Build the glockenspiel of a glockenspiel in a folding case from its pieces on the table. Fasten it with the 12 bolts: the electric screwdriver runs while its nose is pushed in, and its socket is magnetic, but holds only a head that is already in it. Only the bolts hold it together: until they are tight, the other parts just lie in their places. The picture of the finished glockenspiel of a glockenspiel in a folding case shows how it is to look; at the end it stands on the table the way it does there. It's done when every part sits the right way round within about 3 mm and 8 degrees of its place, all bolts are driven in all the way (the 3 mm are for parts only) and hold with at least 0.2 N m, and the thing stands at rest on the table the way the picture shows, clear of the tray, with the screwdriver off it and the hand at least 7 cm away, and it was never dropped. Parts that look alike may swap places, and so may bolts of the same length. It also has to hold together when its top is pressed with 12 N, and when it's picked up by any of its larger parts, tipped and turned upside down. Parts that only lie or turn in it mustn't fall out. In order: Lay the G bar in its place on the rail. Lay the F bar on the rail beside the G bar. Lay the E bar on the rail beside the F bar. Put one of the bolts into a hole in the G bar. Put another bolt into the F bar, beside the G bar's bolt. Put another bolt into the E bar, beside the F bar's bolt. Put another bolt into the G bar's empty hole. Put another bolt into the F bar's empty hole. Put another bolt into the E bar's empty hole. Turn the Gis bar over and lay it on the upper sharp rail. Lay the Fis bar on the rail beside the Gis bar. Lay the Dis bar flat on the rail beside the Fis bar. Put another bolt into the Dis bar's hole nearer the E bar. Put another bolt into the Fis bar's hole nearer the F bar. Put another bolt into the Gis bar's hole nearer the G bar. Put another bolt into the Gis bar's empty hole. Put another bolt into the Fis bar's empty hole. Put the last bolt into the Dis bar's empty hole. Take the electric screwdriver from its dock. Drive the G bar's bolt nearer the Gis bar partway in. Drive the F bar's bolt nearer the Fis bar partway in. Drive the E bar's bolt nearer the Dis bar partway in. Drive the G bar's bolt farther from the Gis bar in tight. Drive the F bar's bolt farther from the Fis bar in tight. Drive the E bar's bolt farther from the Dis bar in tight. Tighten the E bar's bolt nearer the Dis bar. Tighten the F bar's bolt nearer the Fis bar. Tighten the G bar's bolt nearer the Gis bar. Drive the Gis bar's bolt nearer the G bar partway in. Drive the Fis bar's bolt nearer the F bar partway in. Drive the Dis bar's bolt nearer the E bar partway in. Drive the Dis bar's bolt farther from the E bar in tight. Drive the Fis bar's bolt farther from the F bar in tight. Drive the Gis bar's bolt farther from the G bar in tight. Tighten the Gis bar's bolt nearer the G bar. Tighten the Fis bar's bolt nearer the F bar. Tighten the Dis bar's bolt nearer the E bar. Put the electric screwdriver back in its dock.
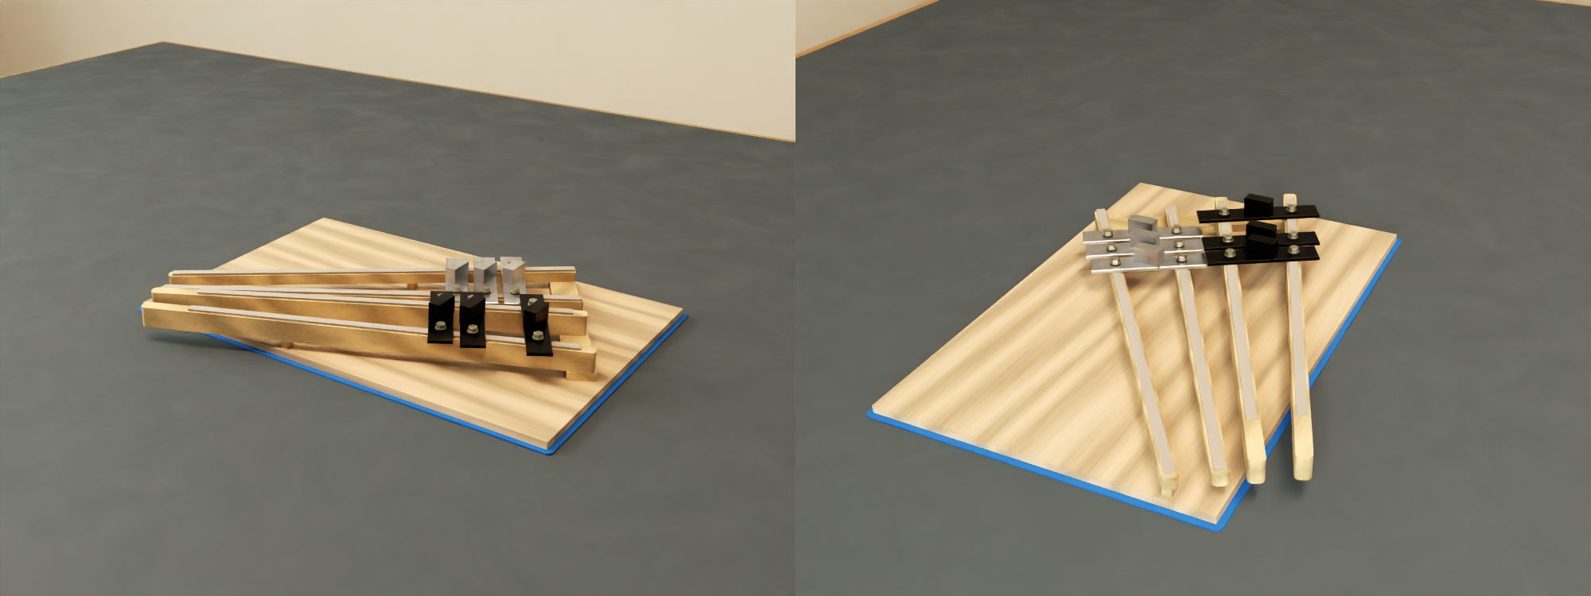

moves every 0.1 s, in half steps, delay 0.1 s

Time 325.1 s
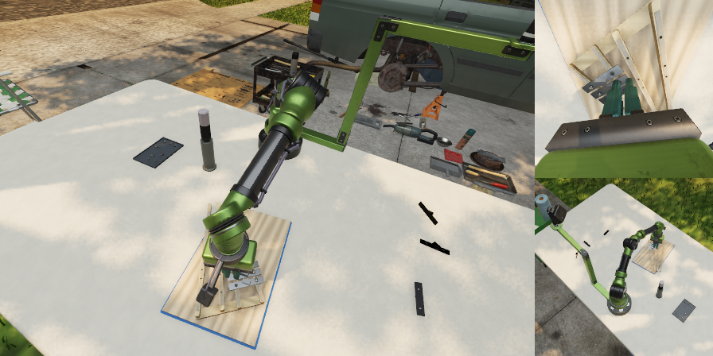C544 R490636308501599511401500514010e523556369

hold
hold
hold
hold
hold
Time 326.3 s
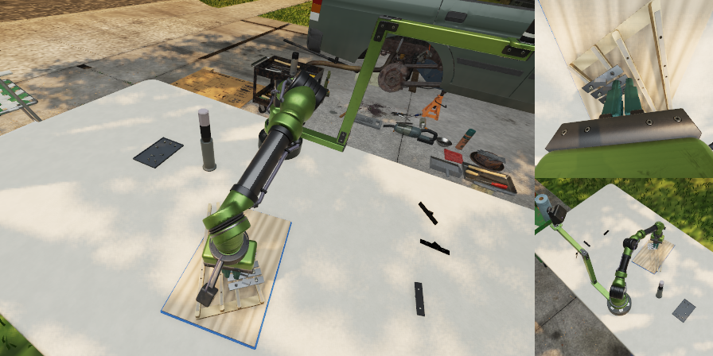C544 R490636308501599511401500514010e523556369

hold
hold
hold
hold
hold
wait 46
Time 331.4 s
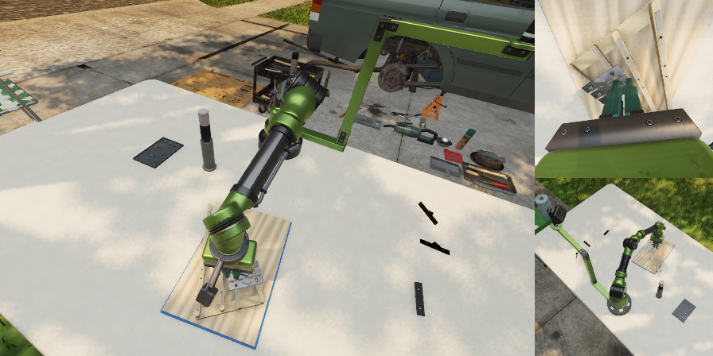C544 R490636308501599511401500514010e523556369

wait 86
R500500500
R500496500
R500490500
R500484500
R499478504
R497474508
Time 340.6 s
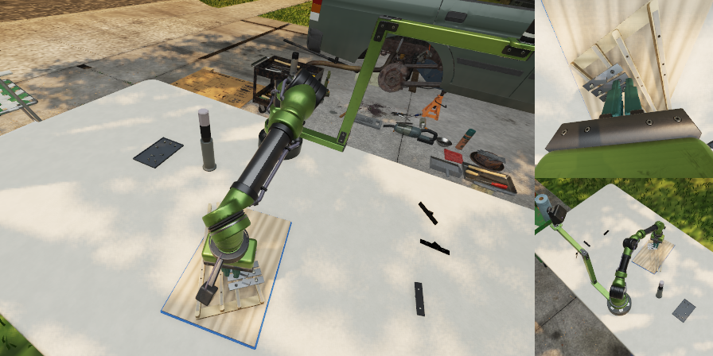C544 R490634308501599511401500514010e523555369

R486470517498498499503
R477468530498496499500
R464468546498496499500
R457468558498494499500
R451468566496492499500
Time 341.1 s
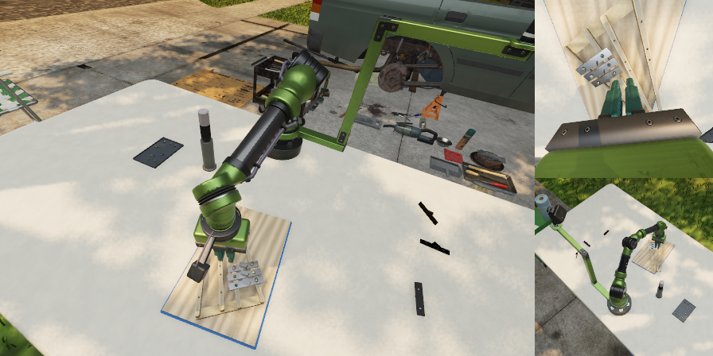C544 R485626315502599510401501511013e522546374

R447470568496492499500
R444474568497492498500
R446476569497492498500
R447476571496492499500
R447476571496490499500
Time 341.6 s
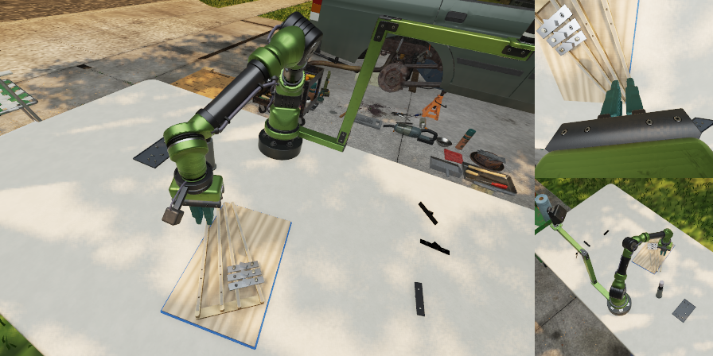C544 R471618334503600506400503504013e517533385

R444478571496490499500
R443478570496490499500
R444478571496490499500
R447478571496490499500
R447478568496490499500
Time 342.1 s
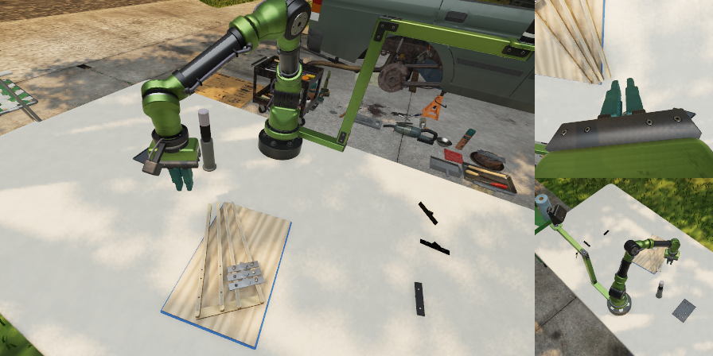C544 R456612353503600501400504494013e511525396

R448478566494490498500
R451480566493490499500
R451482566494490501500
R449484565496490499500
R451490563496490499500
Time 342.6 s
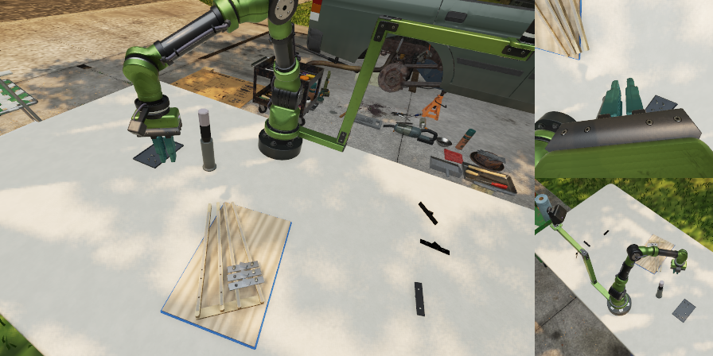C544 R442606371504600496401504484013e505521405

R452504561494490501500
R455522561494490501500
R455540561496490499500
R457554558496492499500
R457562555496492502500
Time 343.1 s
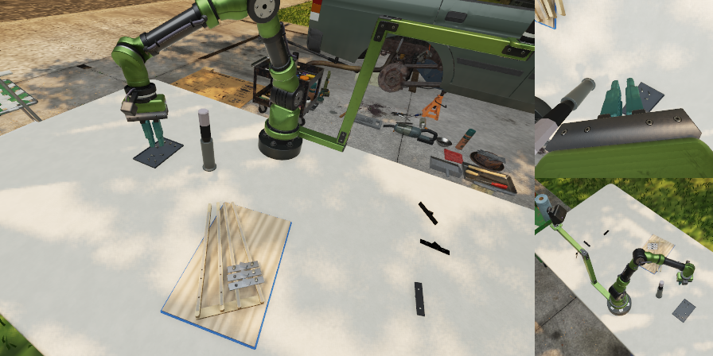C544 R429610388506599491403504474013e496522409

R457564555496492502500
R459562552494492501500
R466560547494494501500
R473554537497496500500
R479544527499496502500
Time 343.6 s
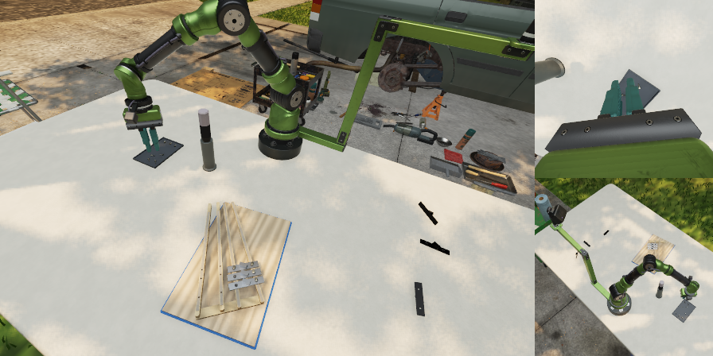C544 R418627403507599487405502467013e481530410

R485530516
R494518508
R499510502500500500500
hold
hold
